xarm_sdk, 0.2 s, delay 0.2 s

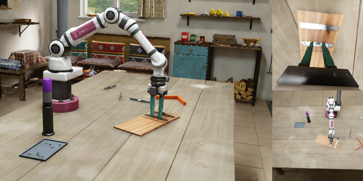R 469 9 784, 0 0 -100, 94 -35 0, 30. Camera 752 -1339 1242, -26 93 -25, 96 28 4
arm.set_servo_cartesian([469.0, 9.0, 783.7, -179.7, -0.1, 69.5])
arm.set_gripper_position(318)

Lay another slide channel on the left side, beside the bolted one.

arm.set_servo_cartesian([468.3, 7.0, 785.6, -179.8, -0.1, 69.6])
arm.set_gripper_position(338)
